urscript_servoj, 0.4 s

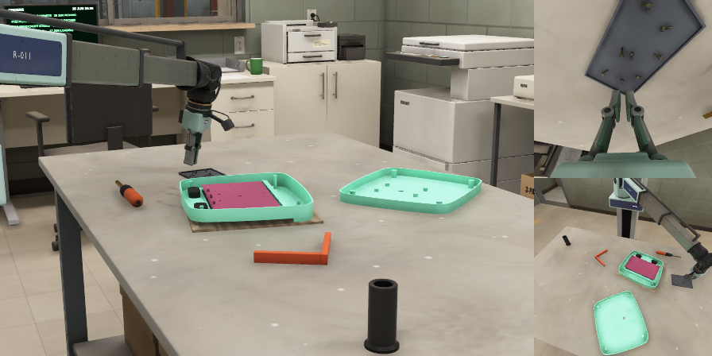R joints -44 82 249 249 11 -82 -89, 695 692 43, -14 15 -98, -74 -67 1, 8. Torso joints 675. Base. Camera 56 -1239 473, 40 89 -23, 91 -41 -1
servoj([-0.7738, 1.4245, 0.249, 0.249, 0.1979, -1.4243, -1.5618])
rq_move(234)
set_torso([0.675])
set_base([0.000, 0.000, 0.0000])

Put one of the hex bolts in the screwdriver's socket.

servoj([-0.7743, 1.4174, 0.249, 0.249, 0.1962, -1.4145, -1.5697])
rq_move(231)
set_base([0.000, 0.000, 0.0004])
